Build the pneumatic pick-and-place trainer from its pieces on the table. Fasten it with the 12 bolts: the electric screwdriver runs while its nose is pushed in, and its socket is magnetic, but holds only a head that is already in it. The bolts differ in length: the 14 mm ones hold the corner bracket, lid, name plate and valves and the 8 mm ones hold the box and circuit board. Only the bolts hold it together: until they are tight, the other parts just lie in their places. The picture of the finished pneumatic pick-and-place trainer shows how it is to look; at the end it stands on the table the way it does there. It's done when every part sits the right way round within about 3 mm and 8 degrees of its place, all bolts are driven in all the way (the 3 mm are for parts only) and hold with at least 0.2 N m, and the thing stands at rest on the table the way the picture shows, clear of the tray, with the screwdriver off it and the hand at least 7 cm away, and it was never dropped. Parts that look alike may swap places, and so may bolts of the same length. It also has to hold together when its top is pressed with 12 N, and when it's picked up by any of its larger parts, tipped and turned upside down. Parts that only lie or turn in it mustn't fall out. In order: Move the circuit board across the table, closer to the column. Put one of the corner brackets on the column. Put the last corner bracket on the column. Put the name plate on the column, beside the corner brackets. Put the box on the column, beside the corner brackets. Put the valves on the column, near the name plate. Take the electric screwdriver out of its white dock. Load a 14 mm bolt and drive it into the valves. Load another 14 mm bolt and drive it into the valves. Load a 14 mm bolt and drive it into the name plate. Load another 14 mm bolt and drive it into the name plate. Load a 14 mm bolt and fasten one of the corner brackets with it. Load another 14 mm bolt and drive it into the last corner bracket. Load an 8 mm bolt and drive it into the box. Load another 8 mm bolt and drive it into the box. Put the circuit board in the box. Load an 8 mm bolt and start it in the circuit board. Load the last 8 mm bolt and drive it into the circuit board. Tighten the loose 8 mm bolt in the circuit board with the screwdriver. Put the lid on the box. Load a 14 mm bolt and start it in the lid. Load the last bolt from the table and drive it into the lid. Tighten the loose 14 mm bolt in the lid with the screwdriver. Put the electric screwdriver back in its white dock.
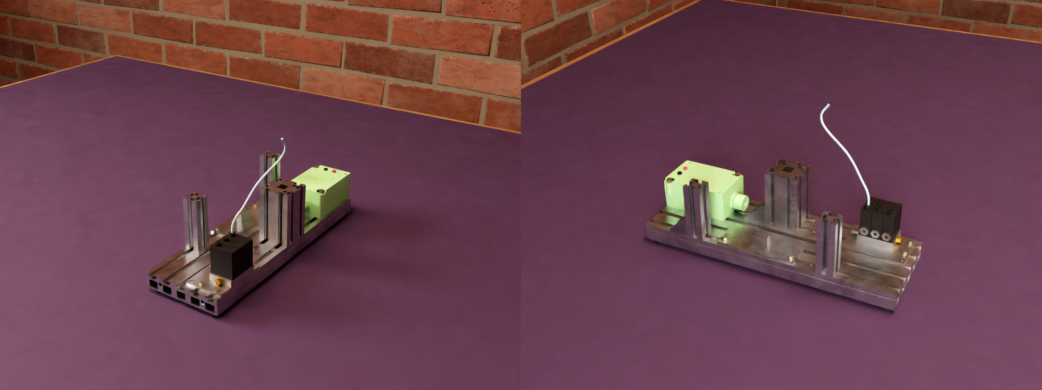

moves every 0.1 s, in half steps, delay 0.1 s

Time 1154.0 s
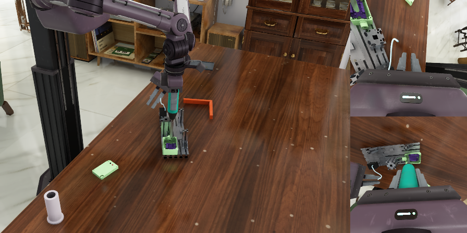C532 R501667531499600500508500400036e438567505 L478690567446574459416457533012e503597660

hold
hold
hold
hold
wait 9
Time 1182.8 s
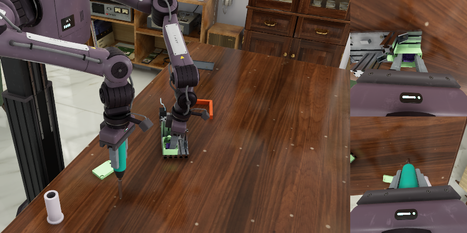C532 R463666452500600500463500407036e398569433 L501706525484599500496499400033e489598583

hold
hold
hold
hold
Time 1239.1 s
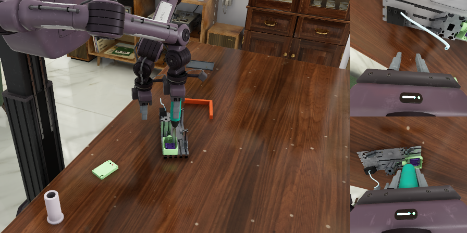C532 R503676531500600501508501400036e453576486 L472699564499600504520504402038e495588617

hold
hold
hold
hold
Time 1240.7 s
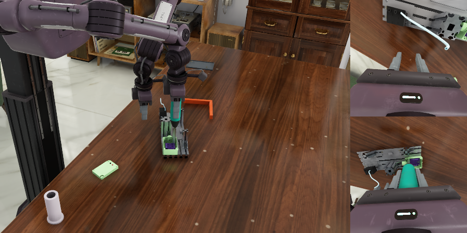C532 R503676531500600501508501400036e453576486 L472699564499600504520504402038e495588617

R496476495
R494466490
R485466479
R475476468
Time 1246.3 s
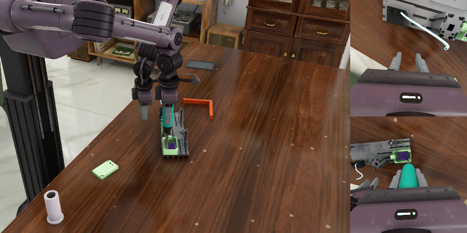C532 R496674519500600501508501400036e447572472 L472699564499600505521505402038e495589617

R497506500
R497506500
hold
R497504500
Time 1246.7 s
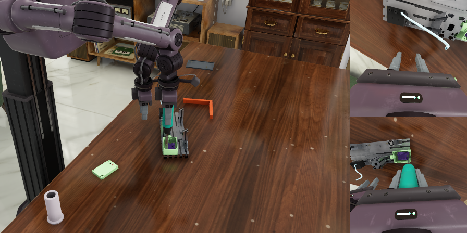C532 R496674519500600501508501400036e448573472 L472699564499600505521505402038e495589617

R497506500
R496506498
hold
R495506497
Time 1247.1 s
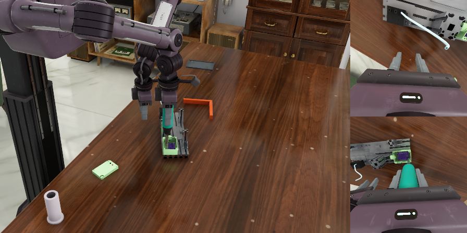C532 R496675519500600501508501400036e448573473 L472699564499600505521505402038e495589617

hold
R497506497
R497508497
R499508498
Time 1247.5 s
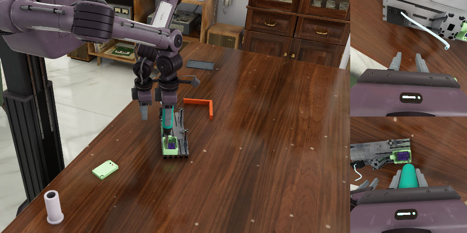C532 R496675519500600501508501400036e448573472 L472699564499600505521505402038e495589617

hold
R497506500
hold
R496508501
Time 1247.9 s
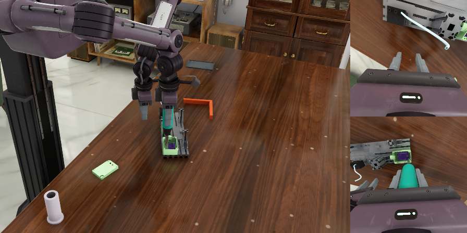C532 R496675519500600501508501400036e448573473 L472699564499600505521505402038e495589617

hold
hold
R496506498
hold
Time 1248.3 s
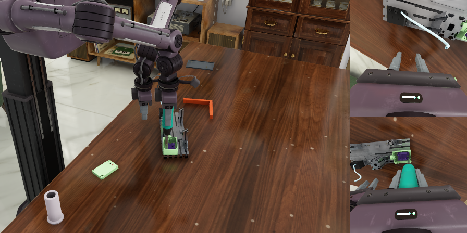C532 R496676519500600500508500400036e448573473 L472699564499600505521505402038e495589617

R497508497
hold
hold
R497508500
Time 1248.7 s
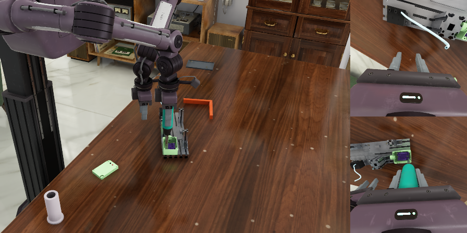C532 R496676519500600501509501400036e448573473 L472699564499600505521505402038e495589617

hold
hold
hold
hold
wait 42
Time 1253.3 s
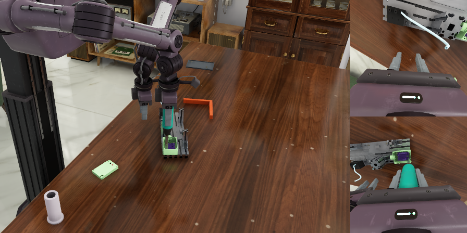C532 R496676519500600501508501400036e448573473 L472699564499600505521505402038e495589617

hold
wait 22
R496506498
R496500498 L499490498
R496488498 L497478497500500500527
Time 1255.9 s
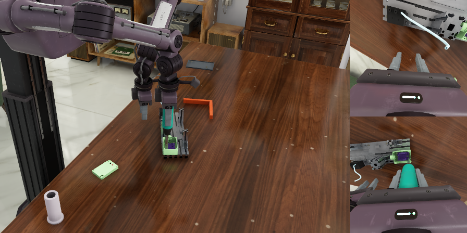C532 R496676519500600501508501400036e448573473 L472699564499600505521505402038e495589617

R496476498 L491474489500494500500
R495464497 L485476476500486497500
R495452497 L471490454500472494500
R492452491500502500500 L458506433501460492500
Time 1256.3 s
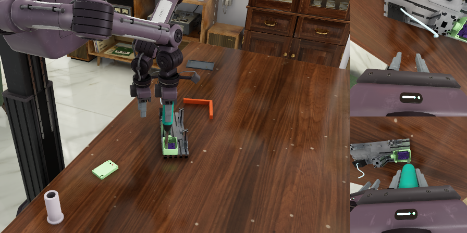C532 R496670518500600501508501400036e447571471 L470694560500600504529504404038e496587616

R481464472500506500500 L454514418501454492500
R473476450500510500500 L454518413499452493500
R463490429500514500500e460490444 L458518423499456493500
R457496413500518500500 L464514439499462493500e477518425
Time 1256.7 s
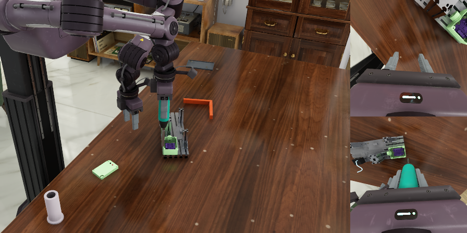C532 R492664510500600501503501400036e443567465 L461697542504600505560502420060e494595597

R454500410500518500500 L473510460498474494500e482498442
R456500411500518500500 L482508476499486496500
R454502413500518500500 L492506491499492498500e494498484
R456502411500518500500 L497500500
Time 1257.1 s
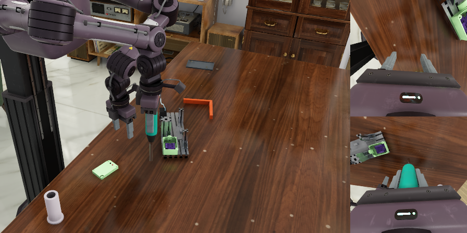C532 R482664490501600501489501401036e430565450 L455700533506600506573499431065e489598584

R457500413498518501500
R456500414498516501500
R453498414500516500500
R451500415500518500500
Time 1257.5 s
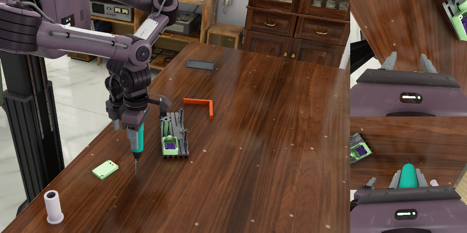C532 R473665470501600501476501403036e414567439 L456700533506600505573499432065e489597583

R457500426500516500500
R466500439498512501500e457502487 L500500503
R478498459498508501500
R489496478500506500500
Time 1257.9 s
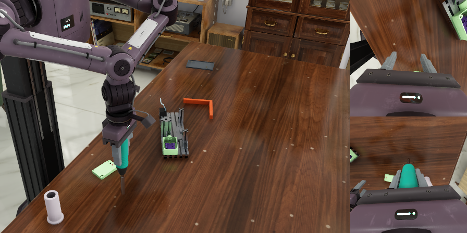C532 R464666454500600501465501406036e400568433 L455700533506600505573499432065e489597583

R495494491
hold
R497496503
hold
hold
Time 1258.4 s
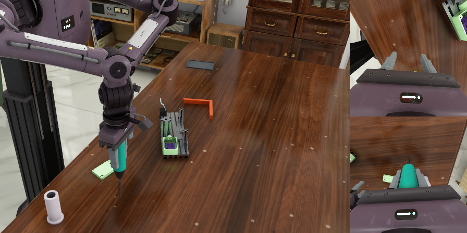C532 R463666451501600501463501407036e397569433 L456700533506600505573499432065e490597584

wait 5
B500496500
B500487500
B500475500
B500464500
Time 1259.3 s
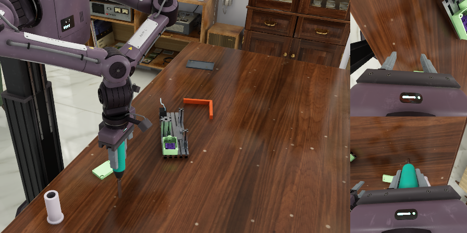C532 R462666450500600501463501407036e396569430 L455700532506600505573499432065e489597581

B501456500
B501452500
B501451500
B500454500
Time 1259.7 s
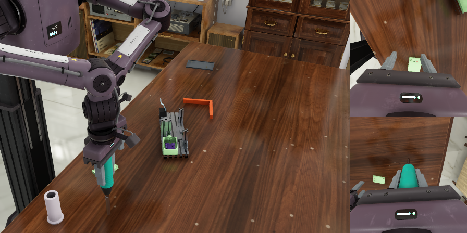C532 R455666432501600501463501407036e389569413 L448700514506600505573499432065e482598564

B500460500
B500469500
B500480500
hold
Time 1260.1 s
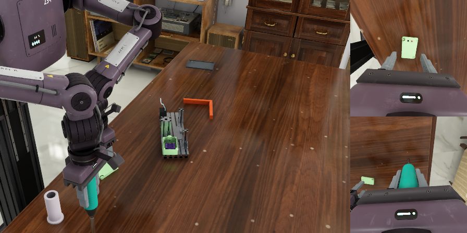C532 R449666415501600501463502407036e383569396 L442700497506600506573499432065e476597548

hold
hold
hold
hold
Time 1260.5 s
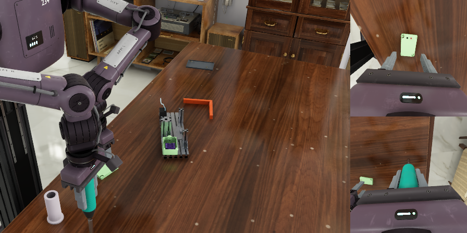C532 R449666415500600501463501407036e383568395 L442700496506600505573499432065e475597546

hold
hold
hold
hold
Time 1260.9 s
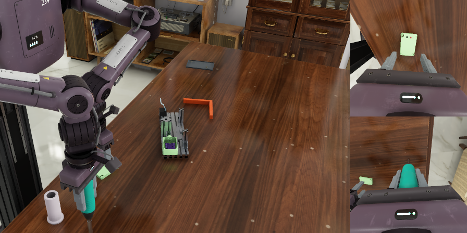C532 R448666413501600501463501407036e382569395 L441700495506600506573499432065e475598546

hold
hold
hold
hold
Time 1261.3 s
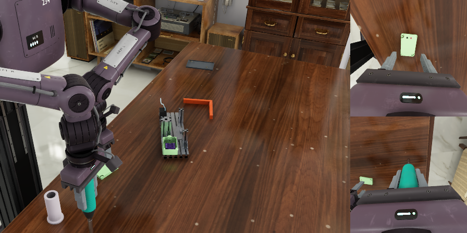C532 R449666414500600501463501407036e382569395 L441700496506600505573499432065e475597546

hold
hold
hold
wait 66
L500508506
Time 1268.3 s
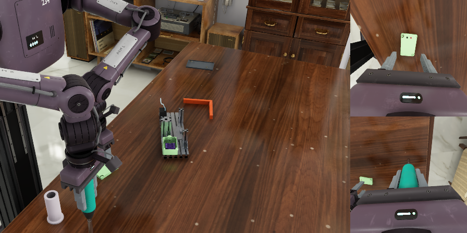C532 R448666414500600501463501407036e382569395 L441700496506600505573499432065e475597546

L501520507
L503534510
L503546513
L506542513
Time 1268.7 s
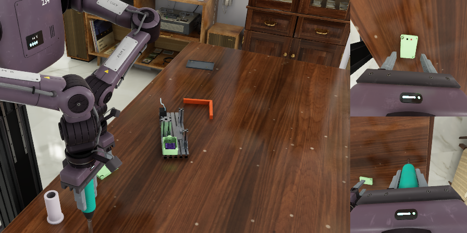C532 R448666414501600501463501407036e382569395 L442705497506600506573499432065e475600546

L503532510499502498500
L504524507
L502518506500500500500
L501514504
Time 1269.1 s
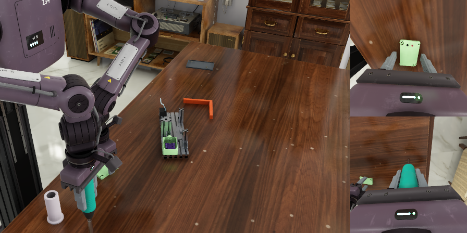C532 R448666414500600501463501407036e382569395 L443713498507600505573499431065e474604547

L500510503
L500504503
hold
L497500503500500500460
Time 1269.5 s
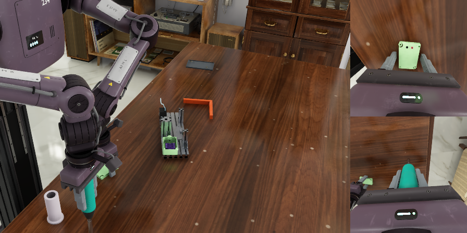C532 R448666414500600501463501407036e382569395 L443715499507600506573499431065e473605547

L497500503500500500460
L500498503500500500460
L500498503
hold
L497500503499500498460
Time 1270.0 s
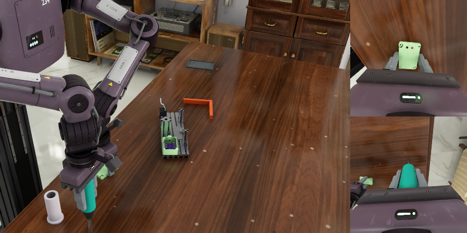C532 R448666414500600501463501407036e382569395 L443715499506600506573499432050e473605547

L497498503499500498490
L497500503500500500490
L500500503500500500490
hold
hold
